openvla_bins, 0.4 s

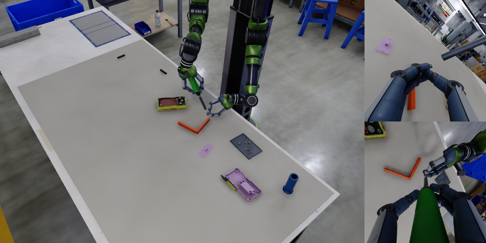R 72 -158 1509, 41 74 53, 91 -31 -26, 19, tips 0 -18 145, 12 17 146, -12 20 146. L 146 -43 1600, -81 57 -12, -58 -82 2, 0, tips 0 2 143, 12 1 144, -12 0 144. Base. Camera 1995, 0 -69 -73

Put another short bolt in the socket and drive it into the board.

128 128 128 128 128 128 8 128 128 128 128 128 128 128 128 128 126 126 129 142 121 133 0 128 128 128 128 128 128 128 128 128 128 128 128
